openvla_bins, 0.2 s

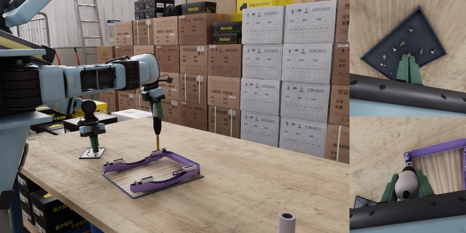R -73 -7 1428, 19 92 33, 57 17 -80, 35. L -380 160 1610, 13 99 9, 77 -16 62, 2. Base. Camera 514, -2 -98 -22

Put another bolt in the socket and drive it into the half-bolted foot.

128 126 128 128 128 128 0 128 128 128 128 128 128 0 128 128 128
